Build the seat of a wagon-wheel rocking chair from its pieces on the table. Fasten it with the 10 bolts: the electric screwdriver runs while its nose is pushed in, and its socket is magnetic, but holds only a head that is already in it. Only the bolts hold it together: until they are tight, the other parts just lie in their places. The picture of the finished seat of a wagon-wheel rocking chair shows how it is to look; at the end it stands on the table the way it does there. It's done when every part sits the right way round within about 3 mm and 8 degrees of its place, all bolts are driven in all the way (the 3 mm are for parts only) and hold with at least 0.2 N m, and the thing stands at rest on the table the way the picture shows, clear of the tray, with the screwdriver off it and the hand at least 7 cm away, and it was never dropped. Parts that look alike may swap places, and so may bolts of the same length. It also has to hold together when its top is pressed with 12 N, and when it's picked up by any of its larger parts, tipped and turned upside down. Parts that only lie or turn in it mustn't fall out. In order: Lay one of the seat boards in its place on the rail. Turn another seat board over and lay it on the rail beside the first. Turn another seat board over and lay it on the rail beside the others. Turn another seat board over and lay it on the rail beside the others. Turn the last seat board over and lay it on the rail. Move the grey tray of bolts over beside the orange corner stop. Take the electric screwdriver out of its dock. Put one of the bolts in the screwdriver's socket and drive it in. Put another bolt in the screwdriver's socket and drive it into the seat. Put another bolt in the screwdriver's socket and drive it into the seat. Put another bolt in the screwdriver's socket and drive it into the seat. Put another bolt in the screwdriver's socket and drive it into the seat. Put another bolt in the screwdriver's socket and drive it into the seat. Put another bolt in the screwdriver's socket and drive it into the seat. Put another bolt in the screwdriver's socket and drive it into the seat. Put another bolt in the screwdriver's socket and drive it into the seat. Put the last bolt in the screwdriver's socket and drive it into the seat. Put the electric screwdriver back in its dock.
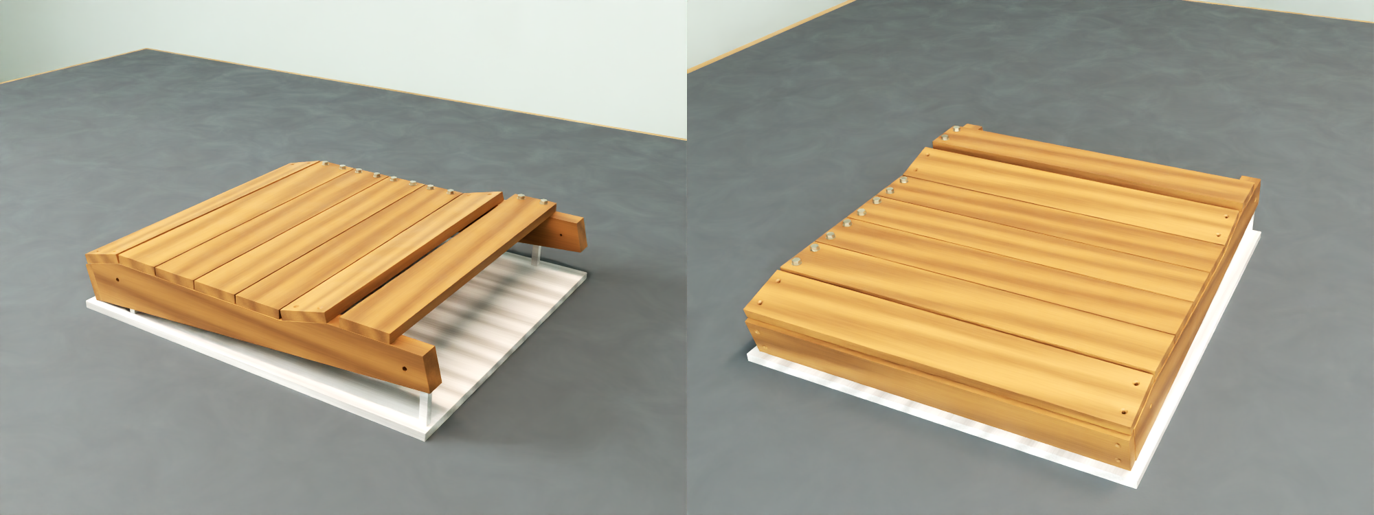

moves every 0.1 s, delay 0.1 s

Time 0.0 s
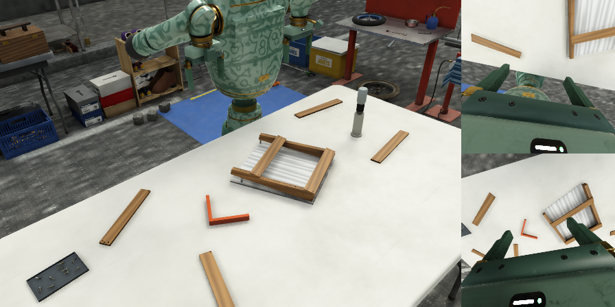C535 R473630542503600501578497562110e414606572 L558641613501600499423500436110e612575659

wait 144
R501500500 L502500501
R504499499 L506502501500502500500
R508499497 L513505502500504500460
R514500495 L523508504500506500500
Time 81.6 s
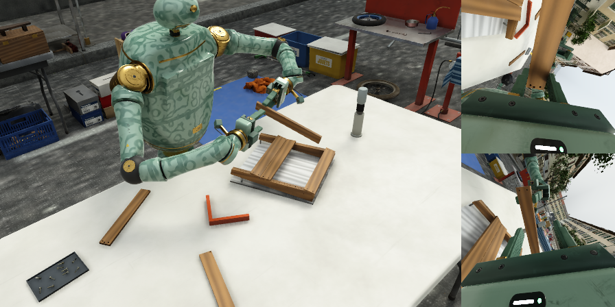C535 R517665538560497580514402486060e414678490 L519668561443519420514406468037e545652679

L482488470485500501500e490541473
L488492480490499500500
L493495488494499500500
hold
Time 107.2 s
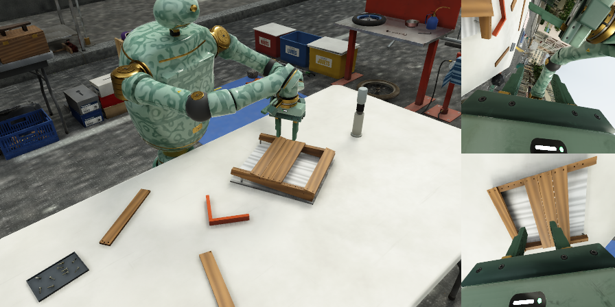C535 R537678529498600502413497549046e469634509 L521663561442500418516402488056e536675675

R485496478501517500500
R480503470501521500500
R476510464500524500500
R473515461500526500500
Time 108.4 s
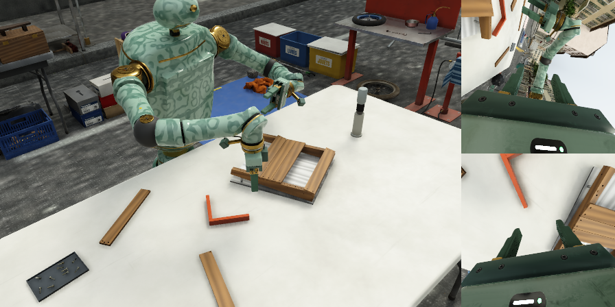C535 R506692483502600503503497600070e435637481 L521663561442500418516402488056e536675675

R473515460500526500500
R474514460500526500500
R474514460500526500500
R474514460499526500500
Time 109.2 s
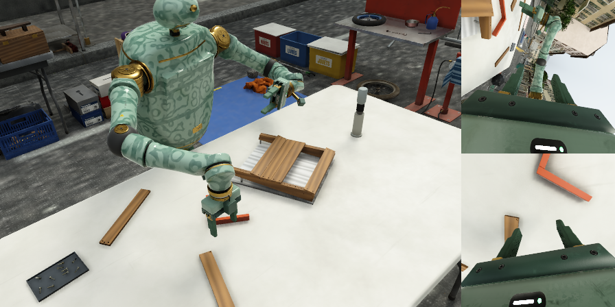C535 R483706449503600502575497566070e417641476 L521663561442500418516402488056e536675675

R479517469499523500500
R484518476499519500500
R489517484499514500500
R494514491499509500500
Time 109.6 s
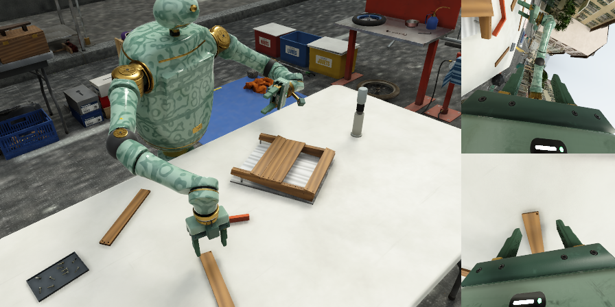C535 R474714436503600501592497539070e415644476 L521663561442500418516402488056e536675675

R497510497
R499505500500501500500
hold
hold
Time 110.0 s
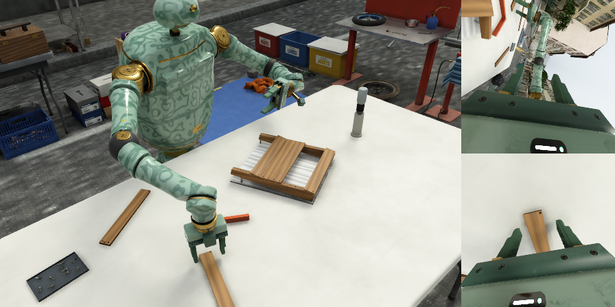C535 R473718435503600501594497533070e416646477 L521663561442500418516402488056e536675675

hold
hold
hold
hold
hold
R500500500
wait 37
R498502499500500499488 L500497501
R496507497 L500494500
R496509497 L501492499
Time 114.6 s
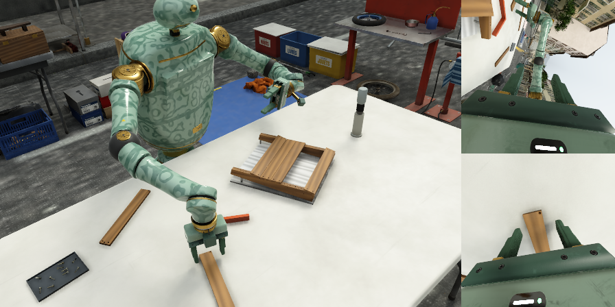C535 R473718435503600501594497534058e416647477 L521663561442500418516402488056e536675675

R498509499 L504492496
R500506500500500500492 L509496493500500500504
R500503500 L512502490
R500501500499500500492 L512507485
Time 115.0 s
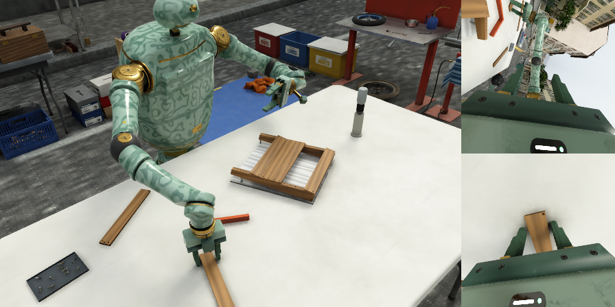C535 R472722434503600501594497534050e417649477 L523660559442501418516402488060e537674673

L508511480
R499499500500500500486 L502510479
L496506482
L493502486
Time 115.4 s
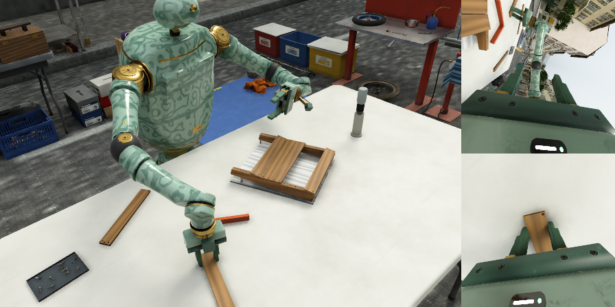C535 R472722434503600500594497534037e417649477 L527665551442500419516402488060e538676664

L494500491
R500498501 L496500496
R500494501 L498500499
R501487504502499499500
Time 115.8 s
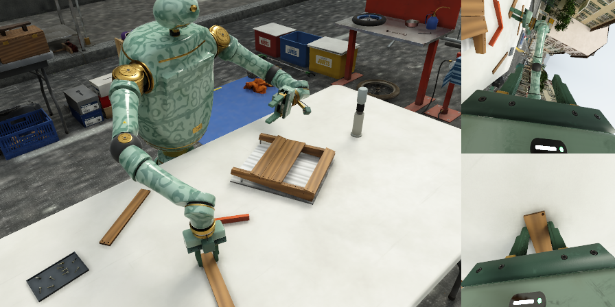C535 R472722434503600500594497534037e417649477 L524665546442500418516402488060e538677660

R502481509504498497500
R504476516506498495500
R509471525509497493500
R511469534512496492500e485488496
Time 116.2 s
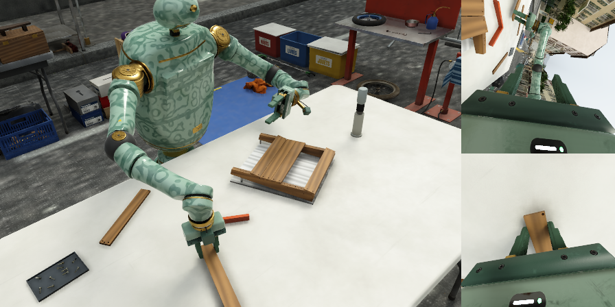C535 R473715438508600506593491535037e412646476 L524665546442500418516402488060e538677660

R513468541514496490500
R515469545516496488500
R515471546516495488500
R515474548515495488500
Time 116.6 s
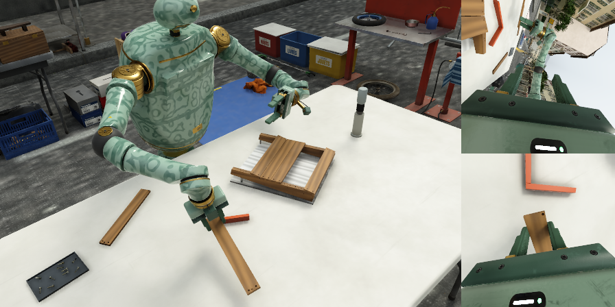C535 R479701454522594525588470537037e405642475 L524665546442500418516402488060e538678660

R516476549515496487500
R516480550515496487500
R517482551515496487500
R517484553515496487500
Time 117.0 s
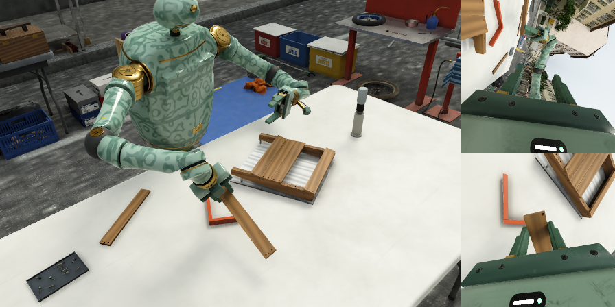C535 R487691475536581545577447534037e400642475 L524665546442500418516402488060e538678660

R516484553514496486500e495507501
R516483553514497486500
R516483552514497486500
R516483551514497486500
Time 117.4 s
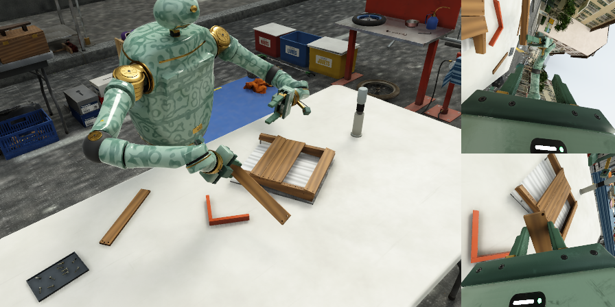C535 R494684498548562563563426525037e398646476 L524665546442501418516402488060e538678660

R516482551514498485500
R516481551514498485500
R516480550514499485500
R515479549513499485500
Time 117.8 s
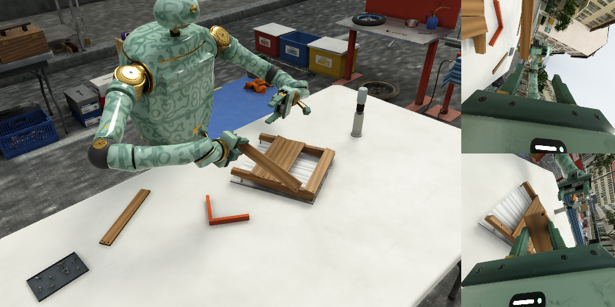C535 R502676520556537574544411511037e400653478 L524665546442501418516402488060e538678660

R514477548513499485500
R513477544512499487500e515530514
R512481537510500489500e515533517
R509485528508500491500
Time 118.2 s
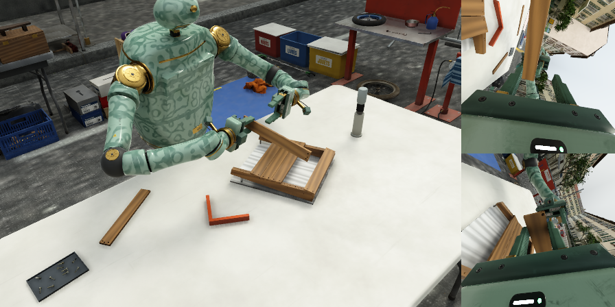C535 R509667540559511580524403495037e406664482 L524665546442501418516402488060e538678660

R505490518506500494500
R502494510503500496500
hold
R500499501
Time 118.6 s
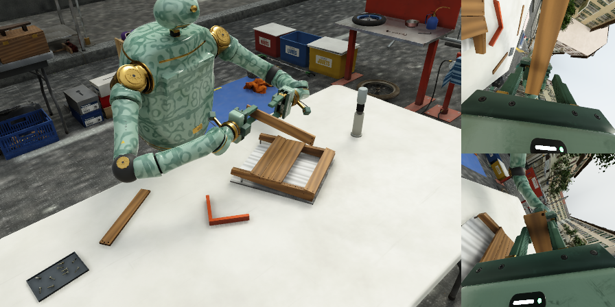C535 R512663548560498580514402487037e410672486 L524665546442500418516402488060e538678660

hold
hold
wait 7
L499499500499500500490
L498499498
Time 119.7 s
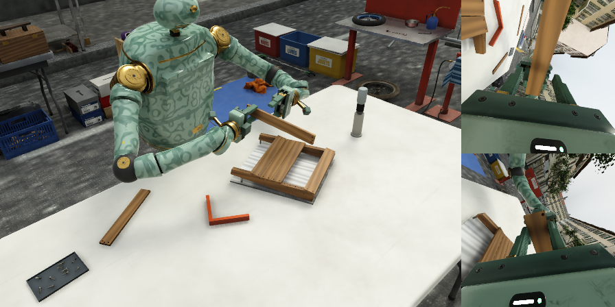C535 R512662548560498580514402487037e410672486 L524665546442500418516402488060e538678660

L497499496
L495499493500499499500
L494499491
L494499492
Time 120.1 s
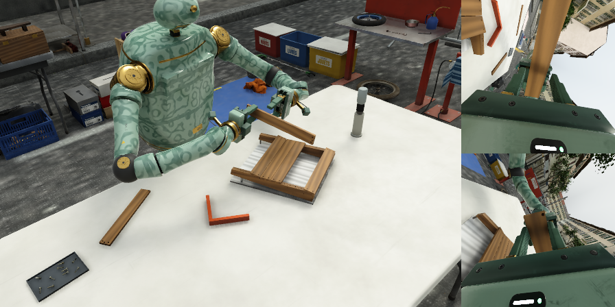C535 R512662548560498580514402487037e410672486 L523665545443500418516402489050e538678659

L495499494
L496499496
hold
hold
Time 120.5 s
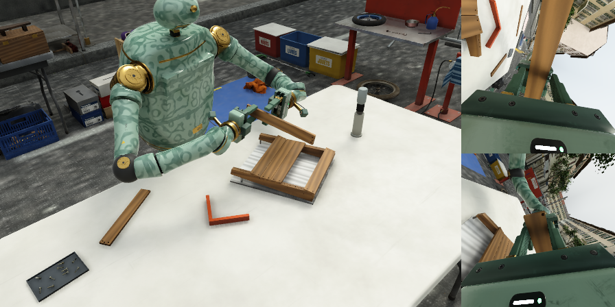C535 R512662548560498580514402487037e410672486 L521665542443500418515402489050e538679656

hold
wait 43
L500499500500500500492
hold
hold
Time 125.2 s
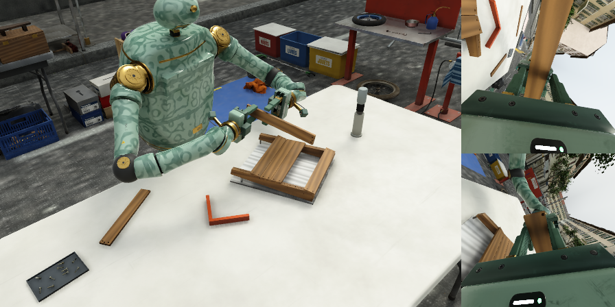C535 R512662548560498580514402487037e410672486 L521665541443500418515402489042e538679656

hold
L499500500500499500489
hold
hold
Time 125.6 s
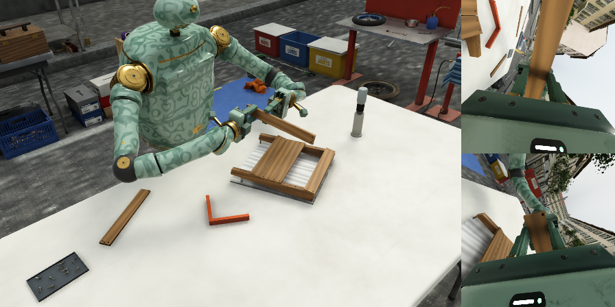C535 R512662548559498580514402487037e410672486 L521665541444500417515402489037e538679656

hold
R500500501500501500518 L499499500500500500492
hold
R500500501500500500500
hold
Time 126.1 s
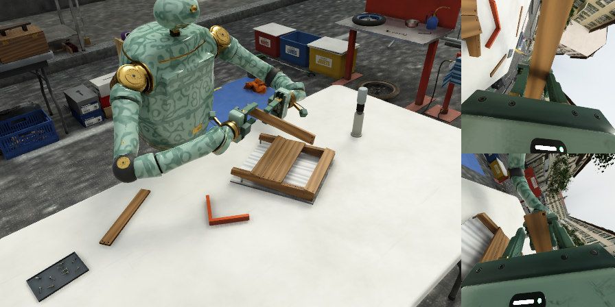C535 R512663548560497580514402486055e410672486 L521665541444500417515402489037e538679656

R499499500
hold
hold
R498500498
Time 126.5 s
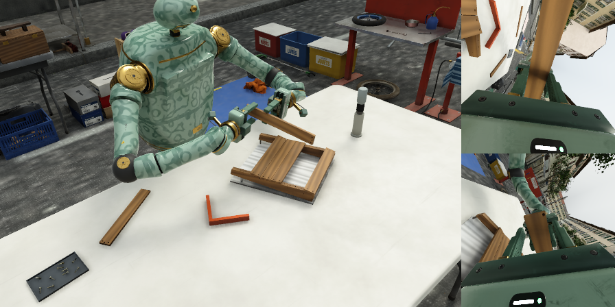C535 R512662548560497580514402487055e410672486 L521665541444500417515402489037e538679656

R496500495
R492499490
R488499484e485502500
R485499481e482504502 L501500502500500498500
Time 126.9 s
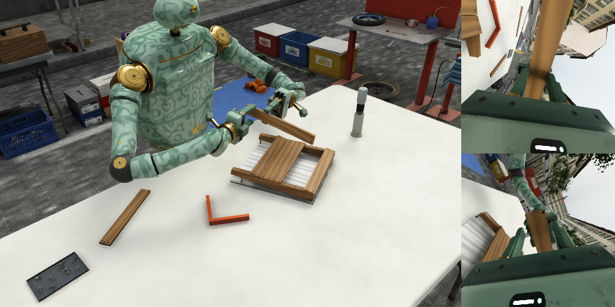C535 R509662545560498580514402487055e408672486 L521665541444500417515402489037e538679656

R485499481e483505503 L504502503500500496500
R489499484 L507505504501501490500
R493500489e492504503 L511509504503501484500
R496500494 L516514503505502477500
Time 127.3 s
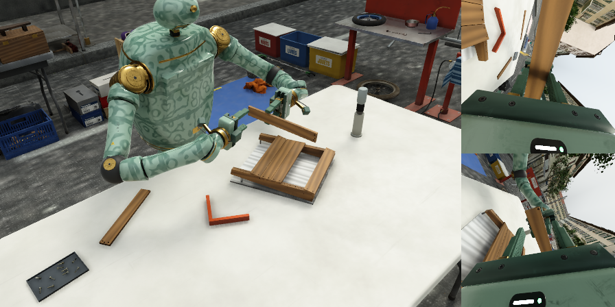C535 R504662537560498580514402487055e400673487 L523667543443507418504401488037e539677657

L521516503506504471500
L524516503507507467500
L526515502508509466500
L527512501509511467500
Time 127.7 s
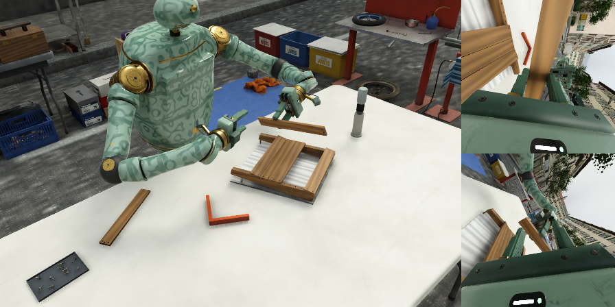C535 R503663536560497580514402487055e399674488 L533674543447538424460410483037e544668655

L528510502509513468500
L527511503510515469500
L525514503511517470500
L522517503512519471500
